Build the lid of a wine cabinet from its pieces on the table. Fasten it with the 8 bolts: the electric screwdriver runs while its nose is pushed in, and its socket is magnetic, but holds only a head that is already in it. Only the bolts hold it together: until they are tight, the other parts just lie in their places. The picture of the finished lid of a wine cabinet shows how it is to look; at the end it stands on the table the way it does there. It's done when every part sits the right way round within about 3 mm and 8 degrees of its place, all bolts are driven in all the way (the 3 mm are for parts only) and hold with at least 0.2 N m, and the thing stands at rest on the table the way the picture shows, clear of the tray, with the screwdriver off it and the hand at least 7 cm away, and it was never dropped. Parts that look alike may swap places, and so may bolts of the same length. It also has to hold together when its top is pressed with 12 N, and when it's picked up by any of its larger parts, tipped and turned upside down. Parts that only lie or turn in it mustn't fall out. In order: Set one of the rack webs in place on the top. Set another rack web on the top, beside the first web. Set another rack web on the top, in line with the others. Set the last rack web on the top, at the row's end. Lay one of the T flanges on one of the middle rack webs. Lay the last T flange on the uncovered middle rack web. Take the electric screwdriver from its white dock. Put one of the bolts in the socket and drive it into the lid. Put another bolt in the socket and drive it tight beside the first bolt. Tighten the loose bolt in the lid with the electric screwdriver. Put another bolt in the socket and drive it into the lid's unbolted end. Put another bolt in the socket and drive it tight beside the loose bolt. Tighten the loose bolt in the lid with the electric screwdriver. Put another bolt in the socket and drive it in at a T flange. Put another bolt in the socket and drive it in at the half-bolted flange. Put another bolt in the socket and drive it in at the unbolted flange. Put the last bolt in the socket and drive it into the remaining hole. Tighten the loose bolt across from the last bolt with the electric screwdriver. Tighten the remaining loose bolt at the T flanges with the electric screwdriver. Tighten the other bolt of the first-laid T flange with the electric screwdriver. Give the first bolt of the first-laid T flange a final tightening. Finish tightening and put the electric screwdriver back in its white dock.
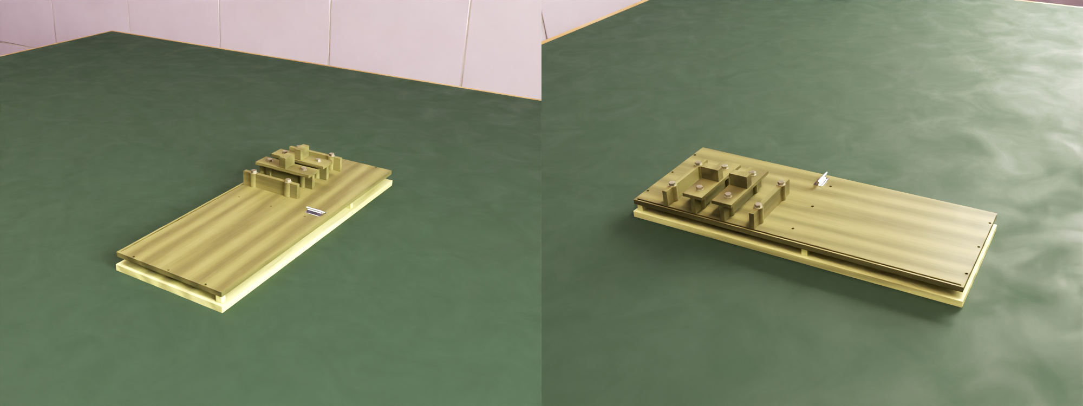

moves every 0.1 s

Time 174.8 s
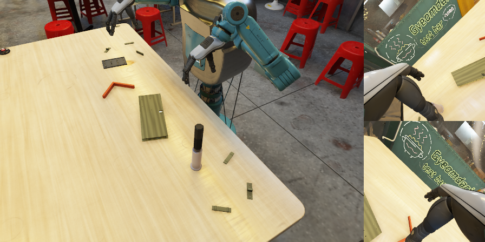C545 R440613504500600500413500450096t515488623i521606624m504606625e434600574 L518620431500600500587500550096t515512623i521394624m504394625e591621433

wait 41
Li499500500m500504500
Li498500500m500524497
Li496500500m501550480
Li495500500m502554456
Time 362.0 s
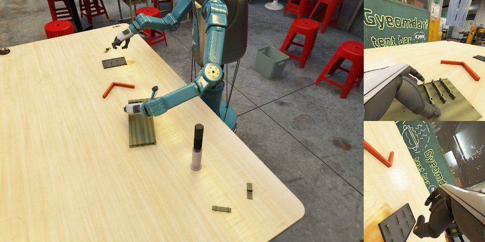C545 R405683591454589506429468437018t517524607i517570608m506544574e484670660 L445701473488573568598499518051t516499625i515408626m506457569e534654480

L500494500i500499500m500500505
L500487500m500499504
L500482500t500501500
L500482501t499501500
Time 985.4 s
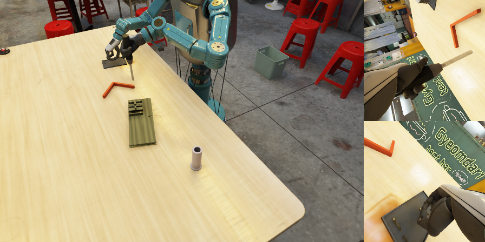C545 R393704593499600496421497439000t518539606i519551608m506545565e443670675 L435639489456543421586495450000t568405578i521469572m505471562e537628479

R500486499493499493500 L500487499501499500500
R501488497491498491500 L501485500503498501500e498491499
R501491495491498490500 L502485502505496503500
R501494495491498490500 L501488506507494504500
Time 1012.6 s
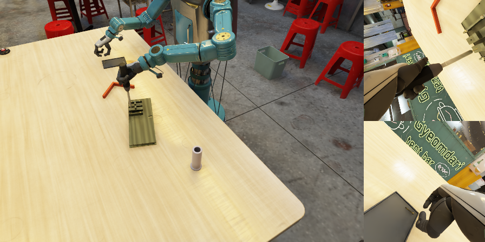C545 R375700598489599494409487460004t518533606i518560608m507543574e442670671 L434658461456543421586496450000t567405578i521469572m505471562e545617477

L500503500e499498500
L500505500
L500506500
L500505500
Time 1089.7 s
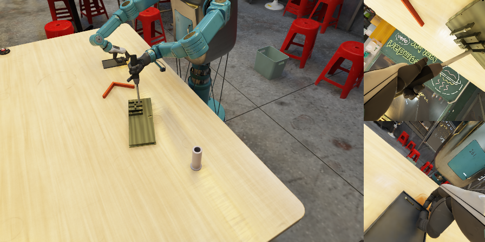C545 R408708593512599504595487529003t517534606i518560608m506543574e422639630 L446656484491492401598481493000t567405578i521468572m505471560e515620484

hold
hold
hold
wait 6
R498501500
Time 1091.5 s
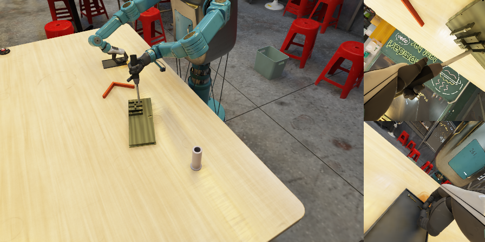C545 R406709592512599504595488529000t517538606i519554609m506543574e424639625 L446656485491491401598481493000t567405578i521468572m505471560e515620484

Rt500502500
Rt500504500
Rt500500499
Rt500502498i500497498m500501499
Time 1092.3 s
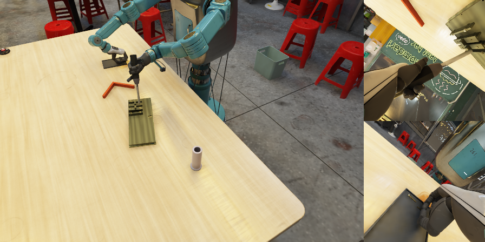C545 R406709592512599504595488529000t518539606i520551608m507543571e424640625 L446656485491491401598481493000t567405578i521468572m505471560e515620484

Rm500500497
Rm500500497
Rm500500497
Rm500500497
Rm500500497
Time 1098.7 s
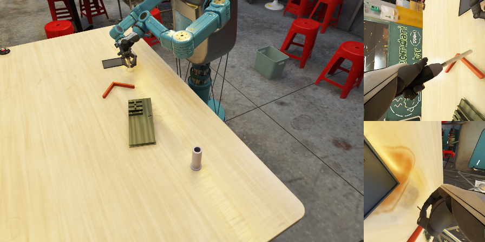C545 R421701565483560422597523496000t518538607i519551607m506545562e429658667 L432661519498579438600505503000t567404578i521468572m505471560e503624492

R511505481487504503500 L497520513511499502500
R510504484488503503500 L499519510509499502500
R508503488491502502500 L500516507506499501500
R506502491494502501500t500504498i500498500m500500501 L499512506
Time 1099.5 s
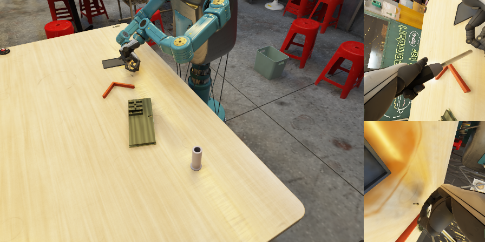C545 R425702558477546414596525488000t518540606i520550607m507545563e435665667 L431672525498585447600506505000t567404578i521468572m505471560e502631495

L500502502
Rt500504498m500500499
hold
hold
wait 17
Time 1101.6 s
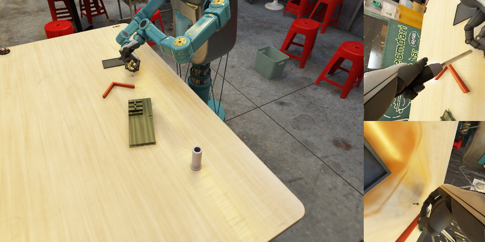C545 R425702558477546414596525488000t518540606i520550607m507545562e435665667 L431673526498585447600506505000t567404578i521468572m505471560e502632495

L500497500
L501491496
L502484491
L503473485496502500500
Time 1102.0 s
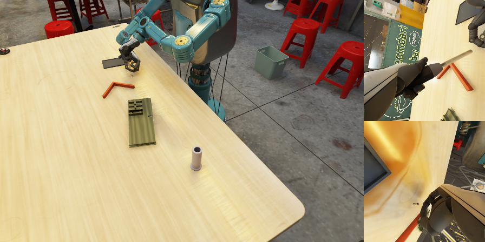C545 R425702558477546414596525488000t518540606i520550607m507545562e435665667 L432669523497584446600506505000t567404578i521468572m505471560e503630494

L503465481492503499500
L504462476487505499500e507473489
L505465473484506498500
L507470471483506498500
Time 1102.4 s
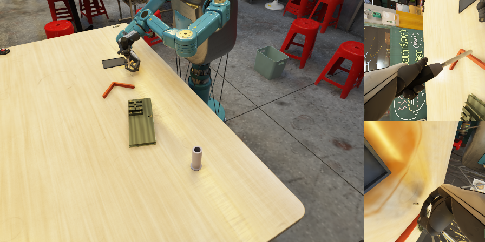C545 R425702558477546414596525488000t518540606i520550607m507545562e435665667 L433653512494572431600504496000t567404578i521468572m505471560e506621489

L507475470482506498500
L509479469482507498500
L510481468483507498500
L511484469485506498500e525487487
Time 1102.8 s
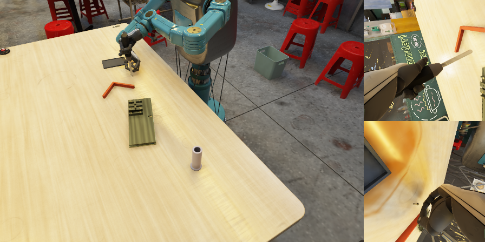C545 R425702558477546414596525488000t518540606i520550607m507545562e435665667 L437644498489553416599499486000t567404578i521468572m505471560e515615484

L510486472488504499500
L508489477491503499500
L506491482494502499500
L503495490
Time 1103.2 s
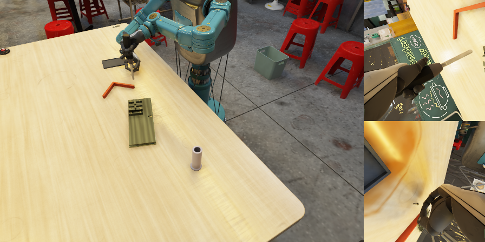C545 R425702558477546414596525488000t518540606i520550607m507545562e434665667 L440640489486542410598495482000t567404578i521469572m505471560e523612480

hold
hold
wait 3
R500499500
R501492500501501500500t500502498i500500499m500499503
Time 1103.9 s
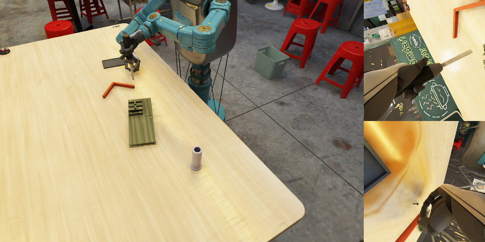C545 R425701558477546414596525488000t518540606i520550607m507545562e434665667 L440640489486542410598495482000t567404578i521468572m505471560e524612480

R501486500502501499500t500497499i499506500m500498507
R499484501507504496500t500494501i499510501m500501508
R496485502512506493500t500494501i498509501m500500509
R493487503514507491500
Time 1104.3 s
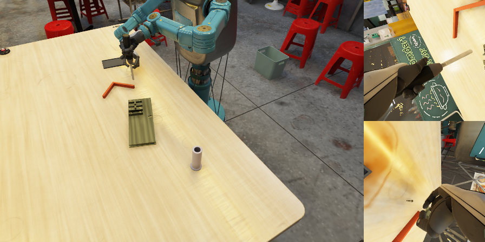C545 R424695559475557422597520484002t518535606i519559608m507544573e431661666 L440640489486542410598495482000t567404578i521468572m505471560e524612480

R492491503515507491500
R491494504515508491500
R490495504515508491500
R490496505515508491500
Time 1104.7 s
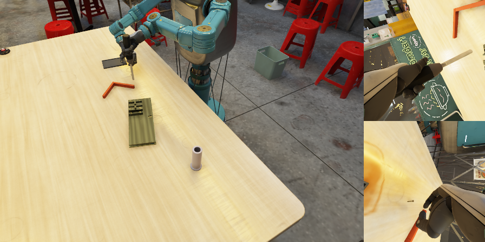C545 R420694561476576439597512477003t518534606i518560608m507544574e426657662 L440640489486542410598495482000t567404578i521468572m505471560e524612480

R490498506514507491500
R489499506514507491500
R488500506515507491500
R487500506515508492500
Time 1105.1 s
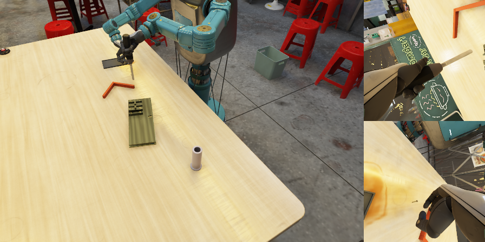C545 R415694564481589459595505468003t518534606i518560608m507544574e423652656 L440640489486542410598495482000t567404578i521469572m505471560e524612480

R486500507515508492500
R486500507515507491500
R485501506515507491500
R485501507515508491500
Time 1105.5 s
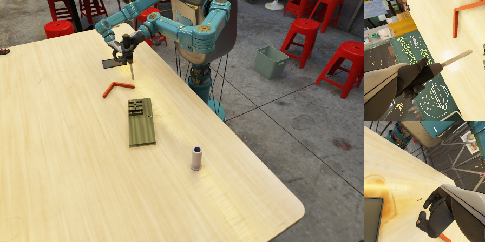C545 R410695568490598481591501459003t518534606i518560608m507544574e421648648 L440640489486542410598495482000t567404578i521468572m505471560e524612480

R484501508515508492500
R484500508513507493500
R486499506511506494500
R491499504507503496500
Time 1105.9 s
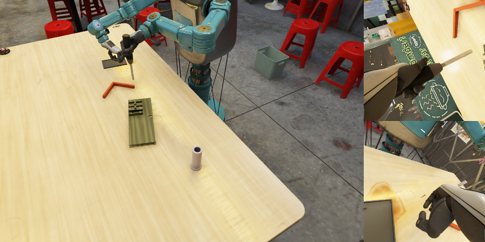C545 R404694572499600499587500450003t518534606i518560608m507544574e420643640 L440640489486542410598495482000t567404578i521469572m505471560e524612480

R497500501503501499500
R500500500
hold
hold
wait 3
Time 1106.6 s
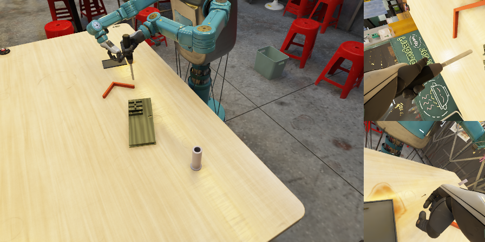C545 R404694572499600500587501450003t518534606i518560608m507544574e420642638 L440640489486542410598495482000t567404578i521469572m505471560e524612480

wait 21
R500500502500499500500
R501501509500496499500
R501501517500492498500
R502500523500487497500
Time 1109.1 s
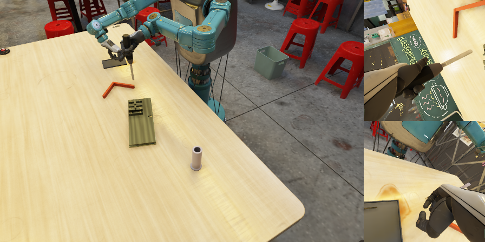C545 R404695576501600500590499457003t518534606i518560608m507544574e419642640 L440640489486542410598495482000t567404578i521468572m505471560e524612480

R502498527499484497500
R502497528499483497500
R502497527500483497500
R501498525500483497500
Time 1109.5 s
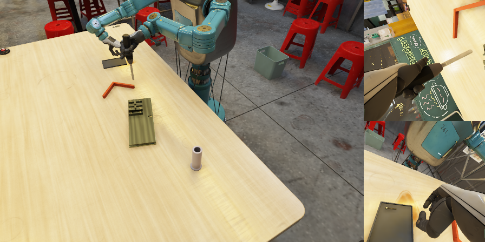C545 R405694588505600500598495480003t518534606i518560608m507544574e419642644 L440640489486542410598495482000t567404578i521469572m505471560e524612480

R501499523500483497500e498494503
R501501522500483497500
R501504521500483497500e497491500
R501509518500483497500
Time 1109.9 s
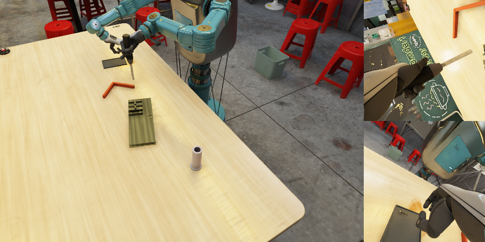C545 R405695597510600501599490505003t518534606i518560608m507544574e418640646 L440640489486542410598495482000t567404578i521469572m505471560e524611480

R500512513500484497500e498494494
R502515507500489498500
R501513503500494499500
hold
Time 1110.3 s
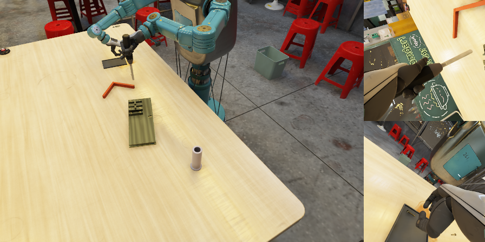C545 R406700600512599502597487519003t518534606i518560608m507544574e418639643 L440640489486542410598495482000t567404578i521469572m505471560e524611480

R500502500
hold
hold
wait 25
R500501502
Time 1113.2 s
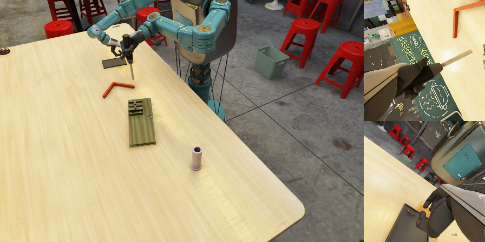C545 R406700599512599502597488519003t518534606i518560608m507544574e418640643 L440640489486542410598495482000t567404578i521469572m505471560e524611480

R499506506
R498511510
R497515510
R498516507
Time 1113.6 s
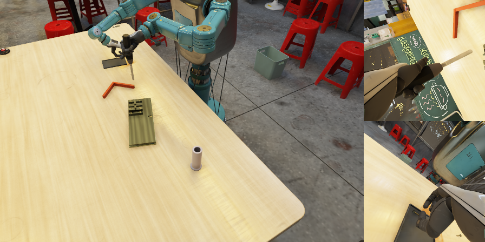C545 R405704602512599502597488519003t518534606i518560608m507544574e418641644 L440640489486542410598495482000t567404578i521469572m505471560e524611480

R499513503
R500509501
R500505500
hold
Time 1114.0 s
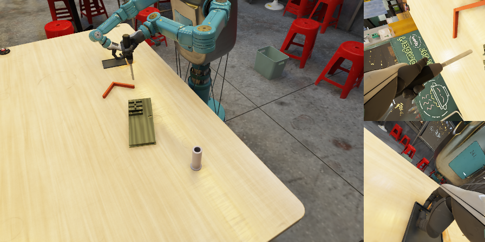C545 R405708603512599502597488519003t518534606i518560608m507544574e419643643 L440640489486542410598495482000t567404578i521469572m505471560e524611480

hold
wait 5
R500501500
hold
R499500500
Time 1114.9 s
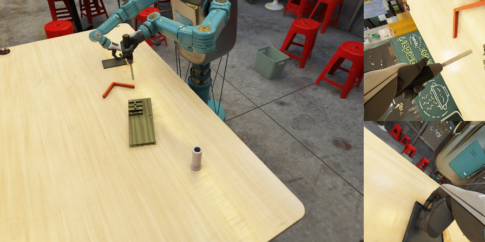C545 R404709603512599502597488519003t518534606i518560608m507544574e419643642 L440640489486542410598495482000t567404578i521469572m505471560e524611480

R497500499
R496501499
R496501499t500502500i500499500
R497501499t500505500i501495500
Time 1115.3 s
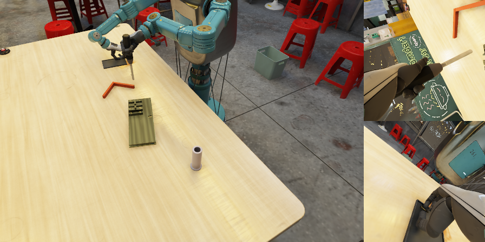C545 R403709603512599502597488519002t518535606i518560608m507544574e420642640 L440640489486542410598495482000t567404578i521469572m505471560e524611480

R497500500
Ri501495500
Ri500495500
Ri500495500
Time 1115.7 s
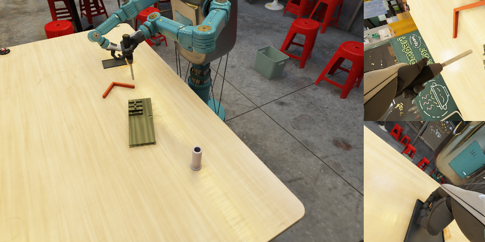C545 R402709603512599502597488519000t518539606i519553608m507544574e420642639 L440640489486542410598495482000t567404578i521469572m505471560e524611480

R500501500t500503500
Rt500499500i500499500
Rt500501498i500498498m500500499
Rt500503497i501496497m500500497
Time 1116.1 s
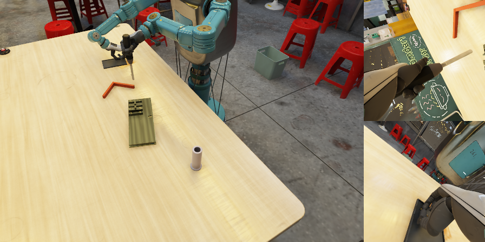C545 R402709603512599502597488519000t518539606i519552608m507544574e420642639 L440640489486542410598495482000t567404578i521469572m505471560e524611480

hold
Rm500500497
Rm500500497e508514497
Rm500500497
